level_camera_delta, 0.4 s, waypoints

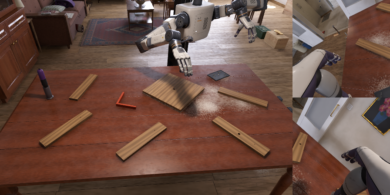R 220 594 981, 12 93 -35, 27 -37 -89, 96, tips 15 -12 123, 21 106 124, 4 106 125, -13 107 122, -28 104 102. L 658 541 1334, 0 100 0, -56 0 83, 96, tips 15 12 123, 21 -106 124, 4 -106 125, -13 -107 122, -28 -104 102. Base. Camera 856, 0 62 78, 100 0 0

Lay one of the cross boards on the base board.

R582533521508518497495t500505501i500491502m500494500r500493500l500497502 L500500500 B500500500
